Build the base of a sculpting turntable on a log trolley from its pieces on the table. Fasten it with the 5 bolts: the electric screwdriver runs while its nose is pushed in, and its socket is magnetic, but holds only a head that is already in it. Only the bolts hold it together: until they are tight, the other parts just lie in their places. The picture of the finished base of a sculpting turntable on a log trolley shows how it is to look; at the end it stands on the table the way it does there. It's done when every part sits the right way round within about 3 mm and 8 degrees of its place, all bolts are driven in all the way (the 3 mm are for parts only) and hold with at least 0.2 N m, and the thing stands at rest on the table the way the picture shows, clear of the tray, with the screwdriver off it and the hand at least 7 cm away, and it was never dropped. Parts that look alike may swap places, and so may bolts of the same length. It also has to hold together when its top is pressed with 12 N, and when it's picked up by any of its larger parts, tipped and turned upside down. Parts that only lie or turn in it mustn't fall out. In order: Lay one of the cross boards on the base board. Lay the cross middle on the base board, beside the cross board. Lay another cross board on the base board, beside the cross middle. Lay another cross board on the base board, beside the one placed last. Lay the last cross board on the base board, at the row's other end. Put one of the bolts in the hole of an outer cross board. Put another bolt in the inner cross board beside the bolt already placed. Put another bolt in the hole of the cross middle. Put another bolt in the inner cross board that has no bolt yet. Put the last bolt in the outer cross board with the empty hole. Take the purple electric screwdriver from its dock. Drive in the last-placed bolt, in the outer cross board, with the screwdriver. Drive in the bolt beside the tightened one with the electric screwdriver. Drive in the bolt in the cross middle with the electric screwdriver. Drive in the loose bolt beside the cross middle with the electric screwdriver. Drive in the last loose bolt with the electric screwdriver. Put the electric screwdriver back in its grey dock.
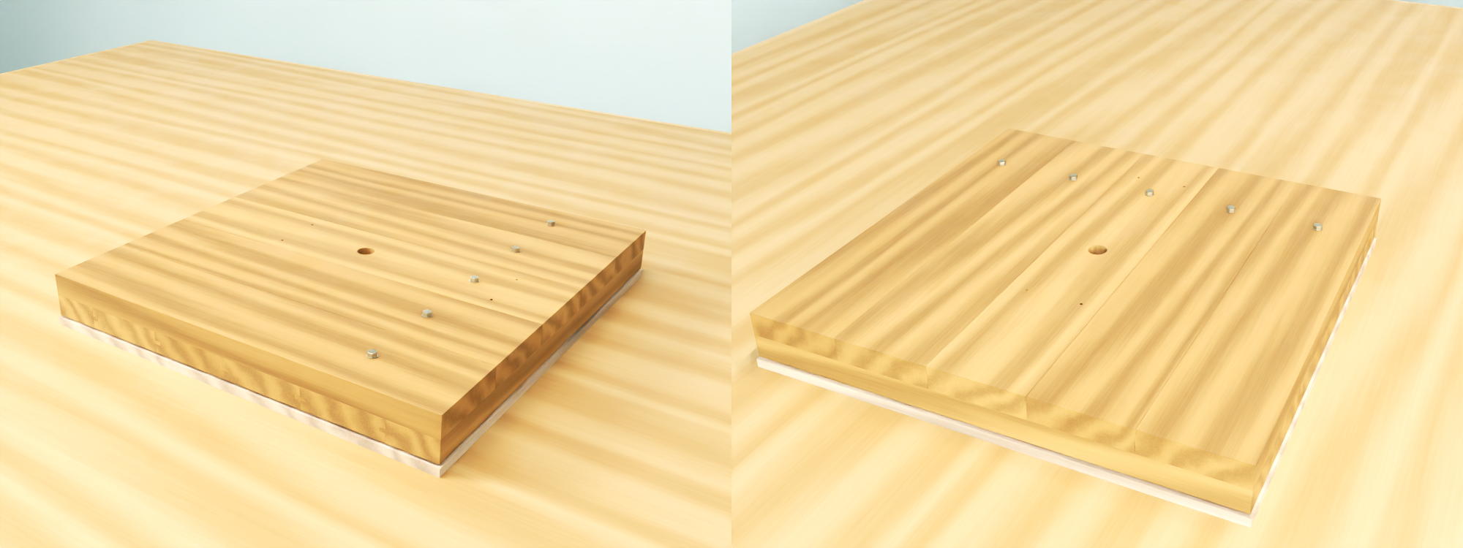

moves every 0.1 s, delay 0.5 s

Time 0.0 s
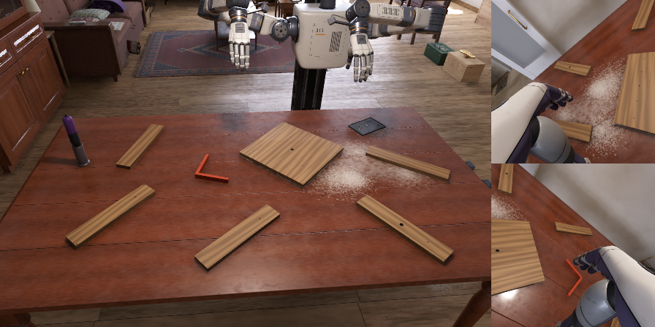C539 R499630565500600500507500400096t515488623i521606624m504606625r487607622l472604602e461605661 L604638559500600500493500600096t515512623i521394624m504394625r487393622l472396602e684602599

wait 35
R499501499
R495503497499501500500
R490506492497502500500
R481510486494504500500
R474514480492505501500
R469518477490506501500
R466519475489507501500
R465519475489507501500e497574480
R465519475490507501500
R464521475490507500500
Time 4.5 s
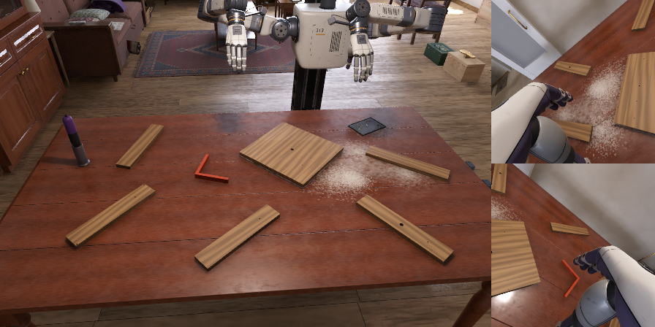C539 R495632562500600496504496400096t515488623i521606624m504606625r487607622l472604602e460608660 L604638559500600500493500600096t515512623i521394624m504394625r487393622l472396602e684602599

R464521477490508501500
R466519479490507501500
R469517481491507502500
R476513485493505501500
R484508490495503501500
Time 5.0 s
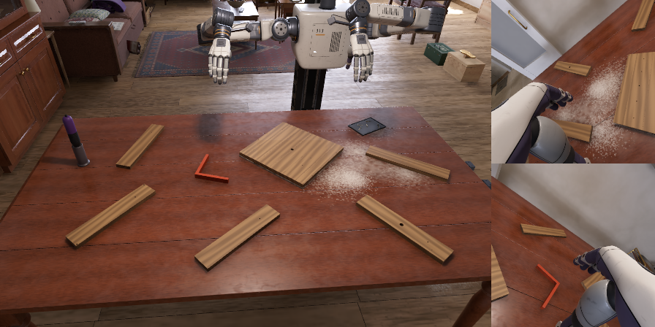C539 R479640550498598479493479403096t515488623i521606624m504606625r487607622l472604602e458636654 L604638559500600500493500600096t515512623i521394624m504394625r487393622l472396602e684602599

R493503495
hold
R500500500500501500500
hold
hold
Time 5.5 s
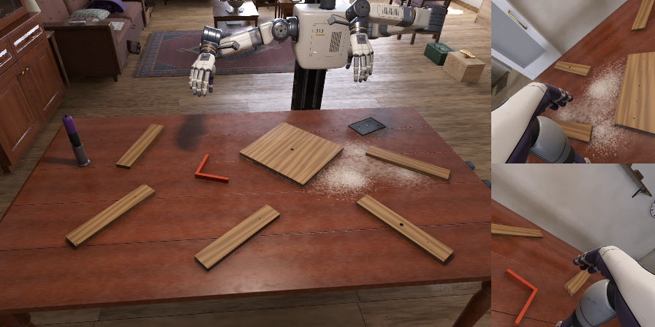C539 R463649540494593465483464408096t515488623i521606624m504606625r487607622l472604602e461652651 L604638559500600500493500600096t515512623i521394624m504394625r487393622l472396602e684602599

hold
hold
hold
hold
hold
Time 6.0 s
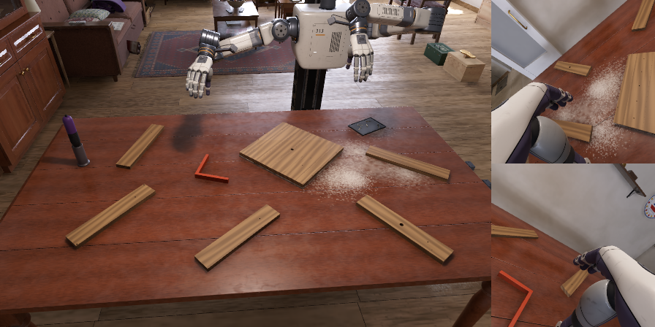C539 R461650538493593463482462409096t515488623i521606624m504606625r487607622l472604602e461653651 L604638559500600500493500600096t515512623i521394624m504394625r487393622l472396602e684602599

B500500507
B500500519
B500500535
B500499548
B500499560
B500499568
B500499573
B500499574
B500499572
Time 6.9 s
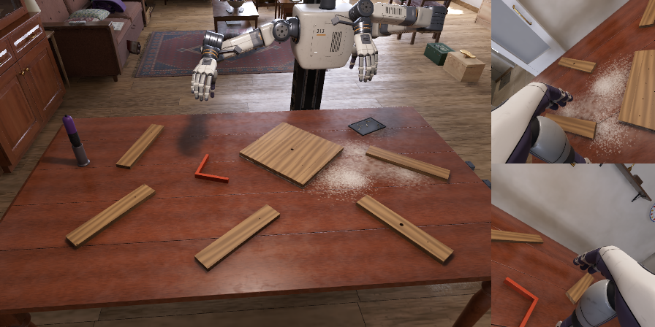C539 R469650532495593463486462408096t515488623i521606624m504606625r487607622l472604602e463653644 L610638559500600500488500599096t515512623i521394624m504394625r487393622l472396602e688602603

B499499567
B499500559
B500500547
B501500534
B500499520
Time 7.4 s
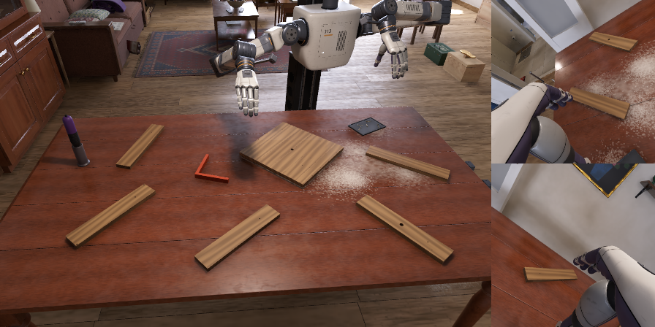C539 R511650505504593463510463408096t515488623i521606624m504606625r487607622l472604602e477653612 L641638566500600500464500593096t515512623i521394624m504394625r487393622l472396602e705602628

hold
hold
hold
hold
hold
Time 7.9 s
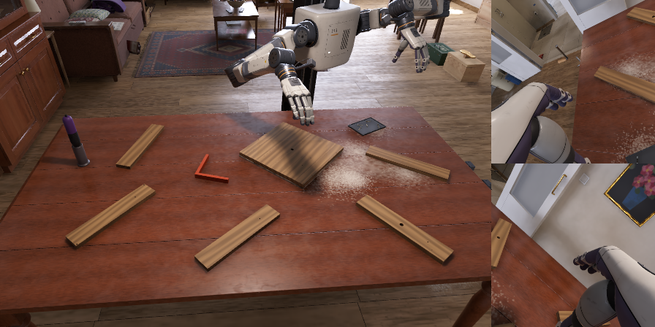C539 R549649492511593464528463411096t515488623i521606624m504606625r487607622l472604602e495653590 L664638578500600500446500584096t515512623i521394624m504394625r487393622l472396602e715602651

hold
hold
hold
hold
hold
